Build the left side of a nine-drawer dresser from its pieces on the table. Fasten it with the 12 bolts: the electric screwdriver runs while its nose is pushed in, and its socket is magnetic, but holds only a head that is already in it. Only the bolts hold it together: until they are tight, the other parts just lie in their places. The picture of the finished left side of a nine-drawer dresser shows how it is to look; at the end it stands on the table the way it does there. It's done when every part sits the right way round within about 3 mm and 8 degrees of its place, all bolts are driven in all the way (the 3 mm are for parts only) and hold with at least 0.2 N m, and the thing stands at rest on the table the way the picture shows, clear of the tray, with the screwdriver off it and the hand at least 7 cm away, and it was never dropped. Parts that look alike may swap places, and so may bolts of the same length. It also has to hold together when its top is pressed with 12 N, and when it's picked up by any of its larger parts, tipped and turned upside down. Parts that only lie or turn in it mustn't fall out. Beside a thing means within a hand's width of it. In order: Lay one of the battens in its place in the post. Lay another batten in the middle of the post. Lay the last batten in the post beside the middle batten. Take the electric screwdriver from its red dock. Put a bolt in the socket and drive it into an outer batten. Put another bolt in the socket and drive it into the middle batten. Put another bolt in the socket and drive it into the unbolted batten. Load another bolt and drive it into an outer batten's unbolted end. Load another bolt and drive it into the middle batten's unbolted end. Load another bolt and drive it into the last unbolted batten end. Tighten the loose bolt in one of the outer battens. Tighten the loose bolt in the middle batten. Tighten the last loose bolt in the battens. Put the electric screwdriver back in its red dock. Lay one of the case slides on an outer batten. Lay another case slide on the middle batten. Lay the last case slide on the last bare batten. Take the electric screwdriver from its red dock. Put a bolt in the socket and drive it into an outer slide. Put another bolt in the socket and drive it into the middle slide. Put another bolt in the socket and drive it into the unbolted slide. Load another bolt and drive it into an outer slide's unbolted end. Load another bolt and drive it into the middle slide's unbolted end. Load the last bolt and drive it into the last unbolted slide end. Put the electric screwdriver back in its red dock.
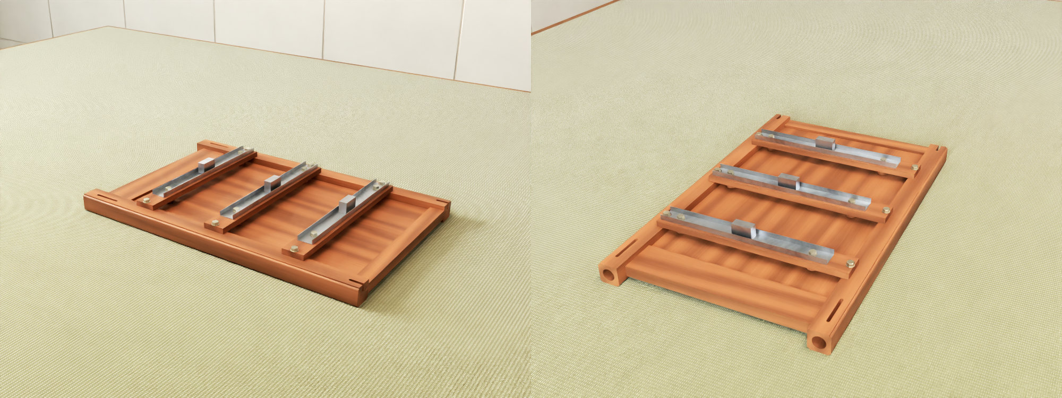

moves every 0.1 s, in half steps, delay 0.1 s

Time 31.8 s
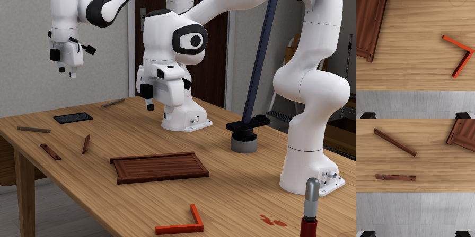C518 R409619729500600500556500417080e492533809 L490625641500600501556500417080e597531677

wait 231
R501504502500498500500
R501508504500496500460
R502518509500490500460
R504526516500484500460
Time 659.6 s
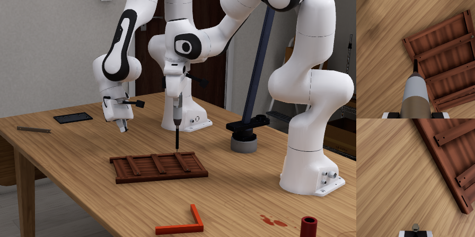C518 R459678746534585460462473412002e492536797 L505643730502600500481500402032e583535663

R547508426510546467500
R541512431509540471500
R538518436507534475500
R534524448504526480500
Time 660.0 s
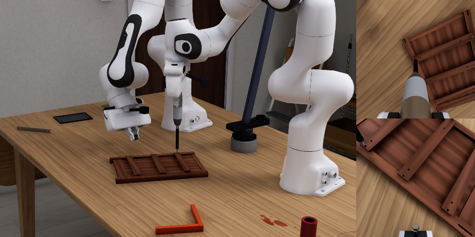C518 R469680731539580454431492428002e494540788 L505643730502600500481500402032e583535663

R526528462502518486500
R516526475500510494500
R508522486501504498500
R502516492
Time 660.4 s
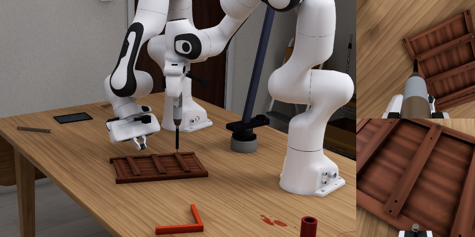C518 R474686723540577451422500437002e495544780 L505643730502600500481500402032e583535663

R501510496
hold
hold
hold
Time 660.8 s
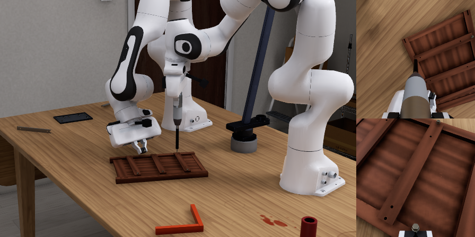C518 R475688722540577451422500437002e494545779 L505643730502600500481500402032e583535663

hold
hold
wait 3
L501498498
hold
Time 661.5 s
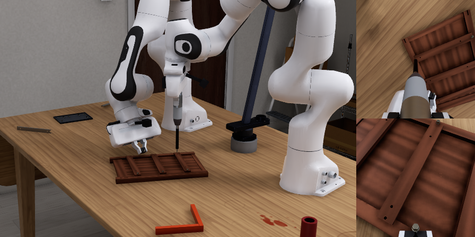C518 R475688722540578451422500437002e494545779 L505643730502600500481500402032e583535663

hold
hold
L498498499
hold
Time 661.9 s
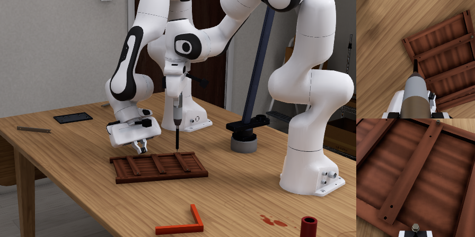C518 R475688722540578451422500437002e494545779 L505643729502600500481500402032e583535663

hold
hold
hold
hold
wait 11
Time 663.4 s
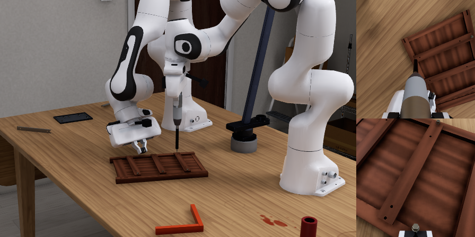C518 R475688722540578451422500437002e494545779 L505643729502600500481500402032e583535663

hold
hold
hold
hold
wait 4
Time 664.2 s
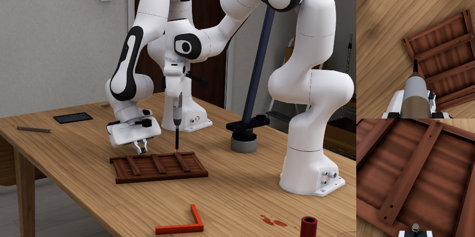C518 R475688722540578451422500437002e494545779 L505643729502600500481500402032e583535663

hold
hold
hold
hold
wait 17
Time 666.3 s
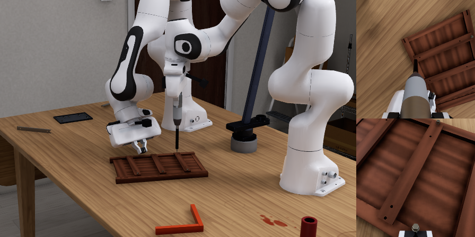C518 R475688722540578451422500437002e494545779 L505643729502600500481500402032e583535663

hold
hold
hold
hold
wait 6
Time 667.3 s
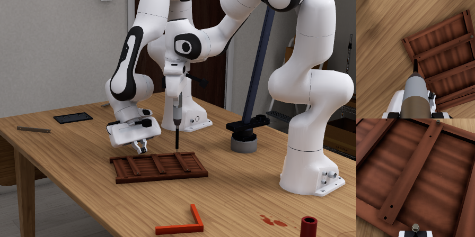C518 R475688722540578451422500437002e494545779 L505643729502600500481500402032e583535663

hold
hold
hold
hold
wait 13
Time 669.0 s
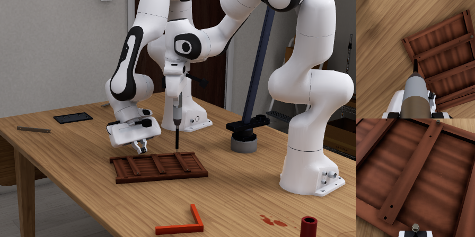C518 R475688722540578451422500437002e494545779 L505643729502600500481500402032e583535663

hold
hold
hold
hold
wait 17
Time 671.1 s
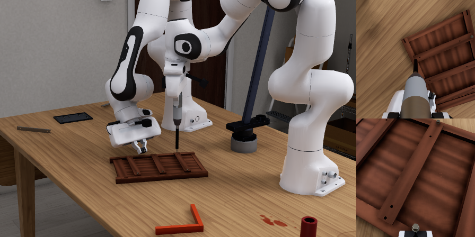C518 R475688722540578451422500437002e494545779 L505643729502600500481500402032e583535663

hold
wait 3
L498500499
hold
L498498499
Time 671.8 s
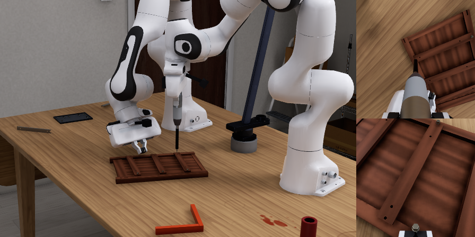C518 R475688722540578451422500437002e494545779 L504643729502600500481500402032e583535663

hold
hold
hold
hold
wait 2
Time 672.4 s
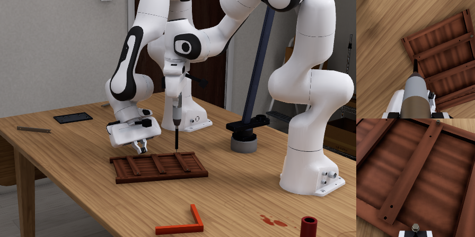C518 R475688722540578451422500437002e494545779 L504643729502600500481500402032e583535663

L499498502
hold
hold
hold
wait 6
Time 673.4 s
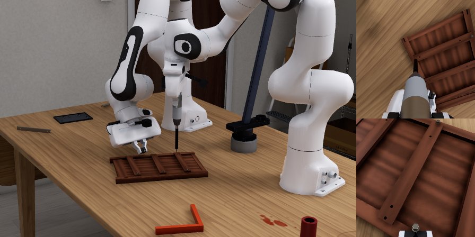C518 R475688722540578451422500437002e494545779 L504643729502600500481500402032e583535663

hold
hold
hold
hold
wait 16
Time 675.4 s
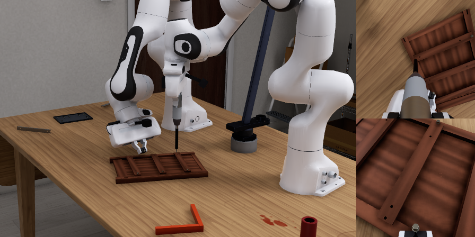C518 R475688722540578451422500437002e494545779 L504643729502600500481500402032e583535663

hold
hold
hold
hold
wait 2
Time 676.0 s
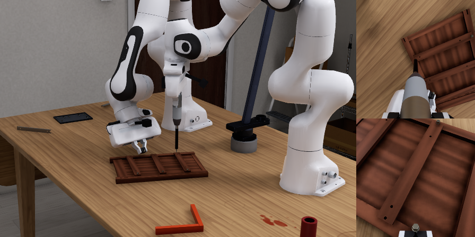C518 R475688722540578451422500437002e494545779 L504643729502600500481500402032e583535663

hold
hold
hold
hold
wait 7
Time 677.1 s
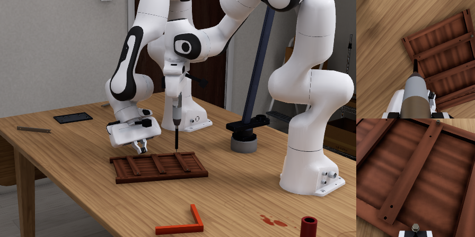C518 R475688722540578451422500437002e494545779 L504643729502600500481500402032e583535663

hold
hold
hold
hold
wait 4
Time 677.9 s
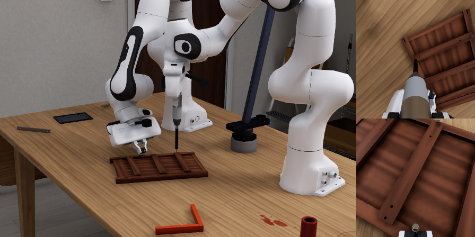C518 R475688722540578451422500437002e494545779 L504643729502600500481500402032e583535663

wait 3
L500500500
L500502500
L499504502
L499504502
L500502500
hold
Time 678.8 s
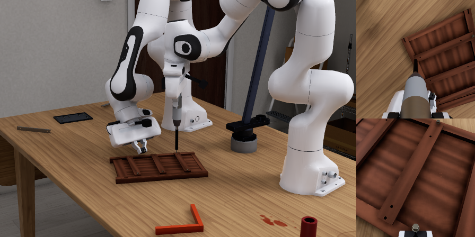C518 R475688722540578451422500437002e494545779 L504644730502600500481500402032e583535664

hold
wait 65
L502498501
hold
hold
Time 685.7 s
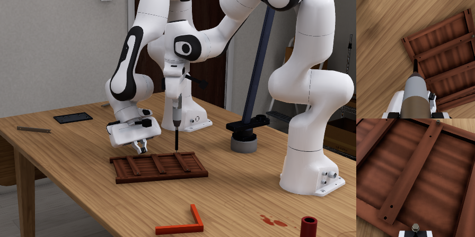C518 R475688722540578451422500437002e494545779 L504644730502600500481500402032e583535664

L500500500
L500502500
L499504502e503498511
L499504502
L500504500
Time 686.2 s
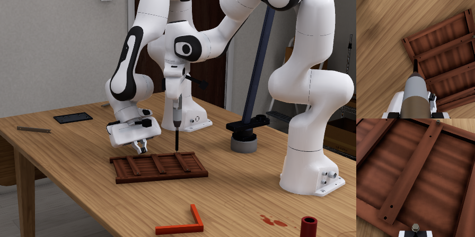C518 R475688722540578451422500437002e494545779 L504645730502600500481500402032e583534666

L500504500
hold
hold
hold
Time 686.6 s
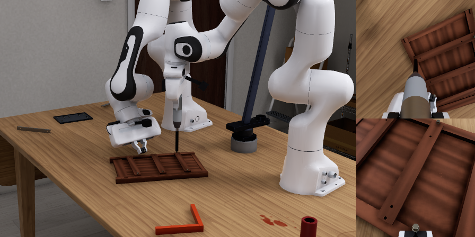C518 R475688722540578451422500437002e494545779 L504646730502600499481500402032e583534667

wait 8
L500500500
L500498500
L500496500
hold
hold
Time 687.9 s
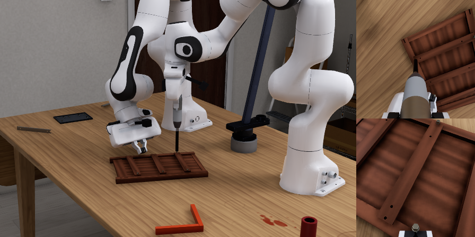C518 R475688722540578451422500437002e494545779 L505645730502600500481500402032e583534666

L496498499
hold
hold
hold
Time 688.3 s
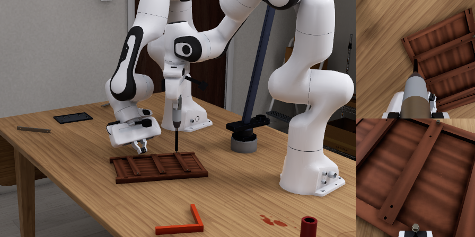C518 R475688722540578451422500437002e494545779 L504645730502600500481500402032e583534666

L500500500
L500502500
L500502500
hold
hold
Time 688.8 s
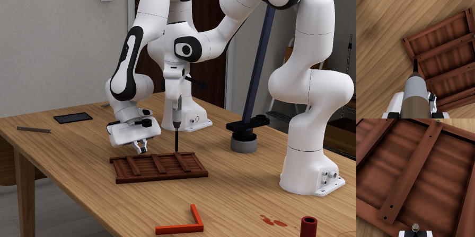C518 R475688722540578451422500437002e494545779 L504646730502600500481500402032e583534666

L500500500
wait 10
L501502498
L501504498
L501506496
L502506499
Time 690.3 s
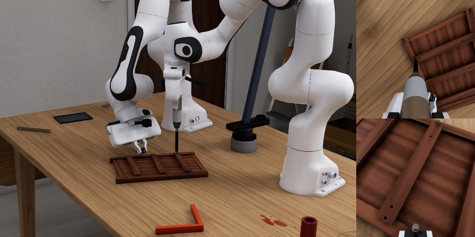C518 R475688722540578451422500437002e494545779 L504646729502600500481500402032e583534666

L503508497
L503508497
L503508497
hold
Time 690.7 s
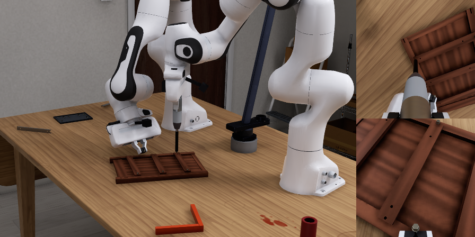C518 R475688722540578451422500437002e494545779 L504647729501600501481501402032e583534666

hold
hold
hold
hold
